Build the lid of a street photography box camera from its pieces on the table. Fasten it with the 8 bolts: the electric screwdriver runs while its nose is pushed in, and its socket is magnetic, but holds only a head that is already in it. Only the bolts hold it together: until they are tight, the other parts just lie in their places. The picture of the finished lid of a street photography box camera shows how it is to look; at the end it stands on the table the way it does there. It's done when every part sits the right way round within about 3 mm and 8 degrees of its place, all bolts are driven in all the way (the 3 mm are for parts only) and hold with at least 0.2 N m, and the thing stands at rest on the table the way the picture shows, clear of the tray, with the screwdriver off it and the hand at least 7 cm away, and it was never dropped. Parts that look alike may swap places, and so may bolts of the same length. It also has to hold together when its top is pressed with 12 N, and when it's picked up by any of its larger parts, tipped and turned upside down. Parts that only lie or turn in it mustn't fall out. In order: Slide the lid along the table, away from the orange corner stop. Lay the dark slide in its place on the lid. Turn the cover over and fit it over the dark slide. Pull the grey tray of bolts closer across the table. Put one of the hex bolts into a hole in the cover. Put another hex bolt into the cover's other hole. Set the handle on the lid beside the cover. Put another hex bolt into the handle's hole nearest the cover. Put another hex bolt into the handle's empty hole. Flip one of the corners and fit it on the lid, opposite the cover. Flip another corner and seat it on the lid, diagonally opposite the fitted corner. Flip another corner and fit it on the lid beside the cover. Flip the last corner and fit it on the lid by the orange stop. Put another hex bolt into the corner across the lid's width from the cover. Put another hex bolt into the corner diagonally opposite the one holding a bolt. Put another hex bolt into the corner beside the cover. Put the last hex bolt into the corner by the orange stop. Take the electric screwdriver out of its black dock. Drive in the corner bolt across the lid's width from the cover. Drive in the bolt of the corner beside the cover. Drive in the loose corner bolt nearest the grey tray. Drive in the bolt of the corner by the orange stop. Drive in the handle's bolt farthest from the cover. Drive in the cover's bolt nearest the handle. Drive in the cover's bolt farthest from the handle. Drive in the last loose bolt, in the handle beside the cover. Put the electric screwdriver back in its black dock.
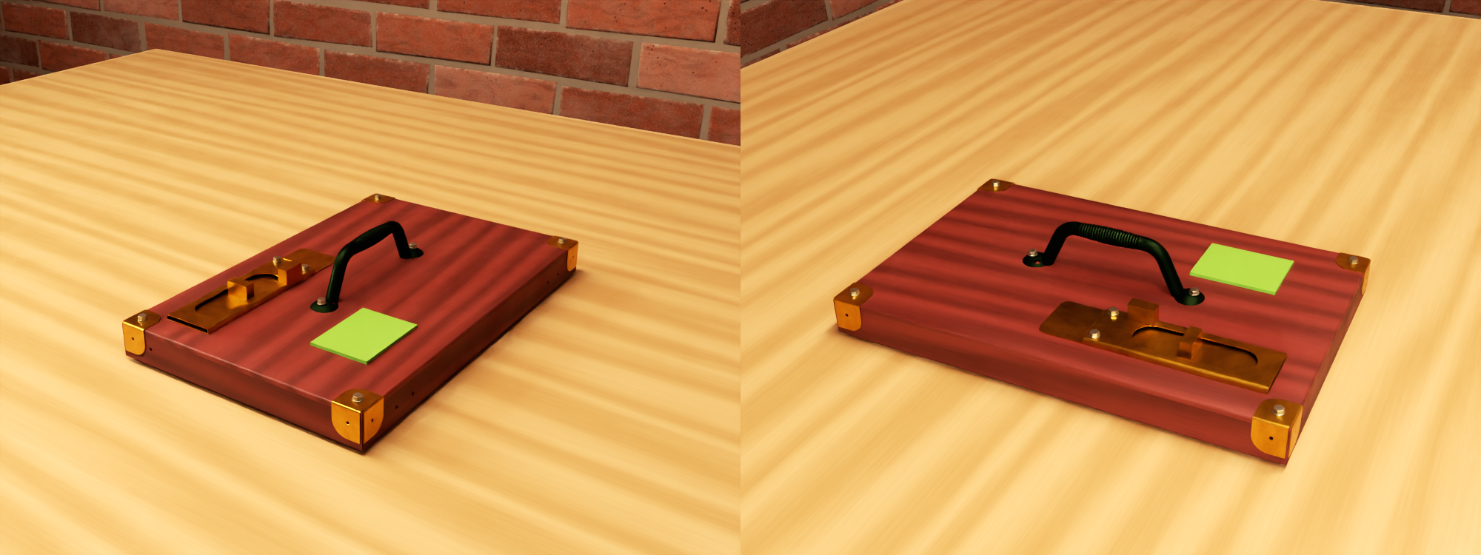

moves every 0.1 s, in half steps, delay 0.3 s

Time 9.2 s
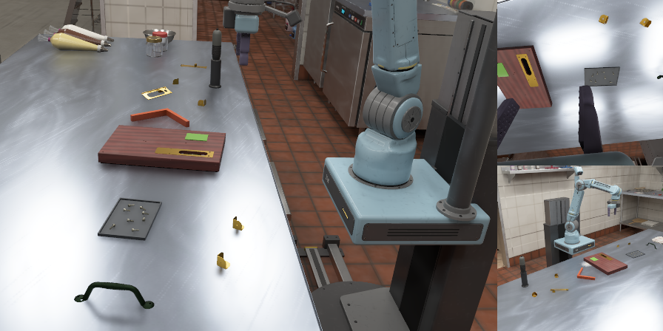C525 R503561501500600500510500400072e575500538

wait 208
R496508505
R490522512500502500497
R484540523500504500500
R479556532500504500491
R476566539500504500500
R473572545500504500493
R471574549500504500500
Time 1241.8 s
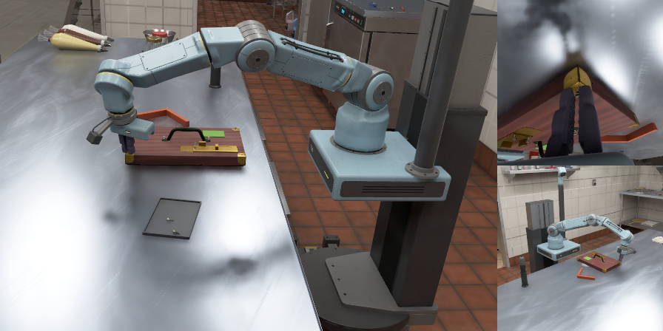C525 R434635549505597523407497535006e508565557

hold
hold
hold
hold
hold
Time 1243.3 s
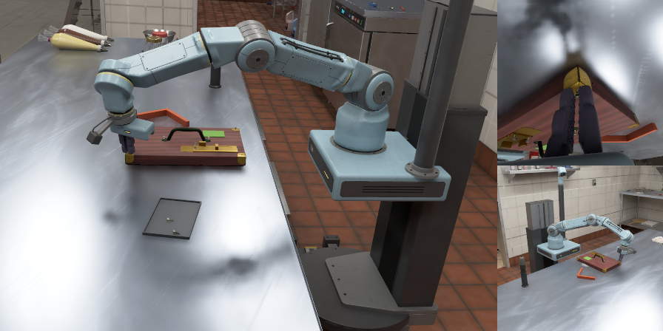C525 R434635549505597523407497535006e508565557

hold
hold
hold
hold
hold
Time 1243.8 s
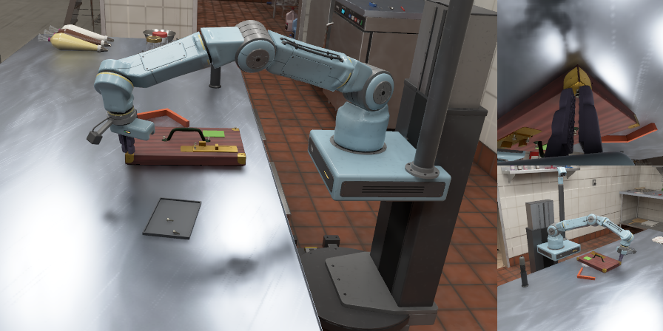C525 R434635549505597523407497535006e508565557

hold
hold
hold
hold
hold
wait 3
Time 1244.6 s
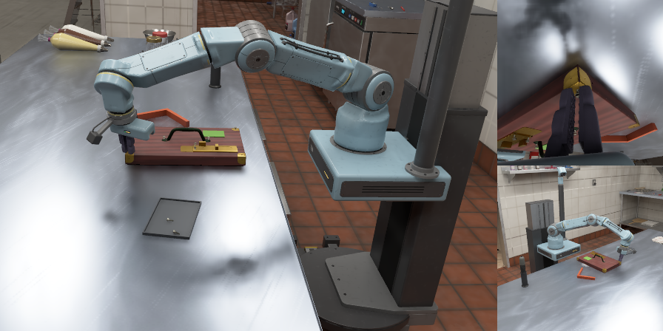C525 R434635549505597523407497535006e508565557

hold
hold
hold
hold
hold
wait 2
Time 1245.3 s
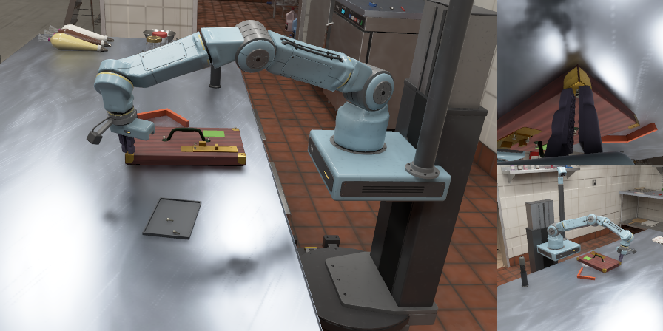C525 R434635549505597523407497535006e508565557

hold
hold
hold
hold
hold
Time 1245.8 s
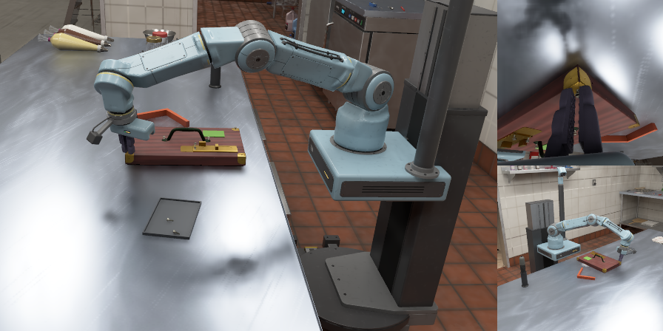C525 R434635549505597523407497535006e508565557

hold
hold
hold
hold
hold
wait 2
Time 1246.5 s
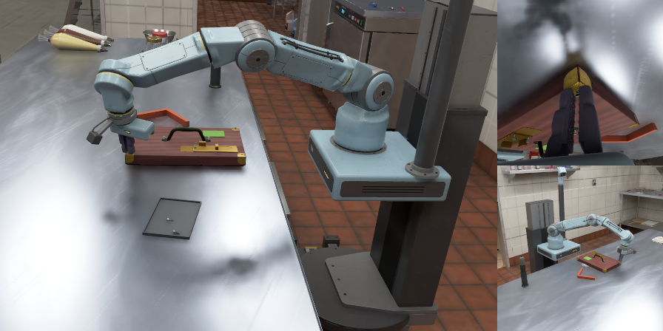C525 R434635549505597523407497535006e508565557

R499502502
R500504503
hold
R502506501
R500504500
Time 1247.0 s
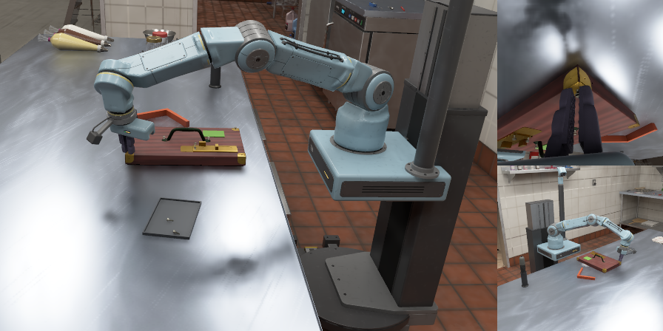C525 R434635549505597523407497535006e508565557

hold
R502504501
hold
R503502500
hold
R502504501
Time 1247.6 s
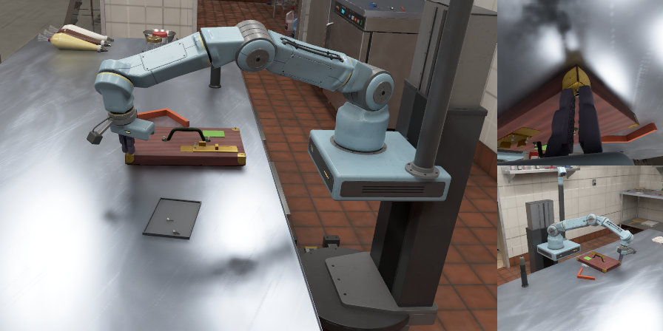C525 R434635550505597523407496535006e508565557

hold
hold
hold
hold
hold
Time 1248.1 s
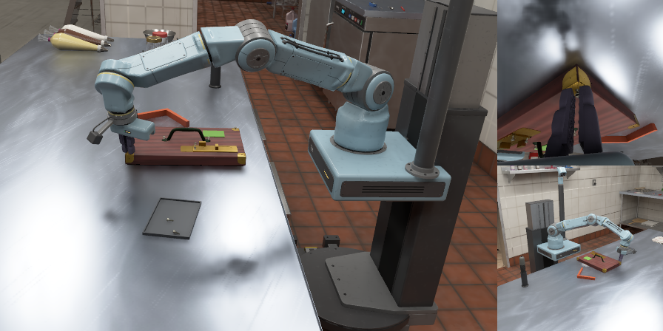C525 R434635550505597523407496535006e508564557

hold
hold
Re501506493
hold
hold
hold
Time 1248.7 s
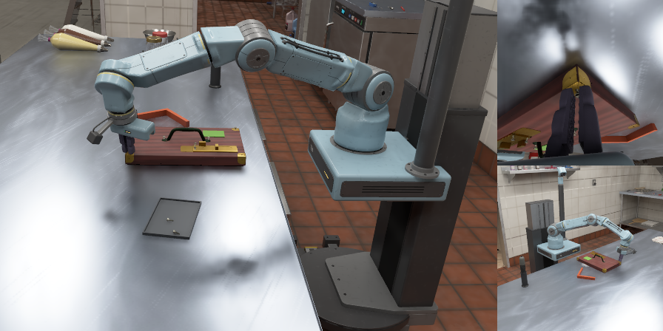C525 R434635550505597523406496535006e508564557

hold
hold
hold
hold
hold
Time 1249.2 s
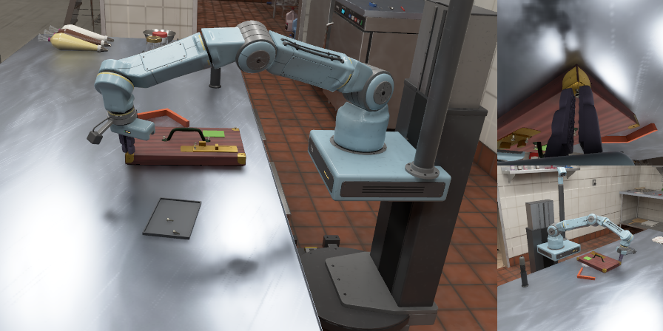C525 R434635550505597523407496535006e508565556

hold
hold
hold
hold
hold
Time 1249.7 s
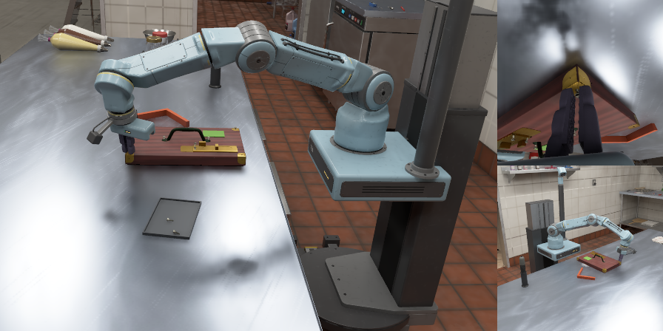C525 R434635550505597523407496535006e508565556

hold
hold
hold
hold
R502502501
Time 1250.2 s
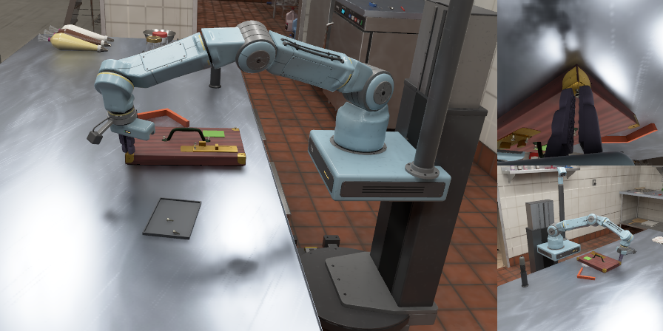C525 R434635550505597523407496535006e508565556

R500500500
hold
hold
R500502500
hold
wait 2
